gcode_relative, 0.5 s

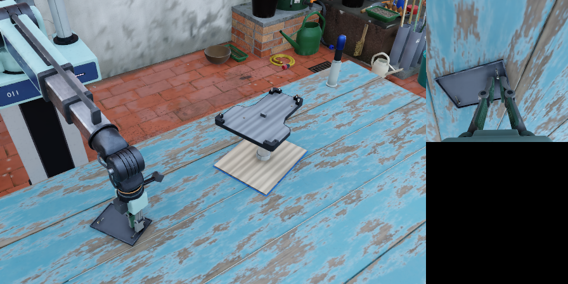R 682 90 22, 1 -3 -100, 96 29 0, 11. Base. Camera 1346 -88 878, -64 42 -65, 55 84 0

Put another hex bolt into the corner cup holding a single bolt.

G91 G1 X-0.3 Y0.3 Z-3.4 A0.2 B0.2 C-0.6 S10.8
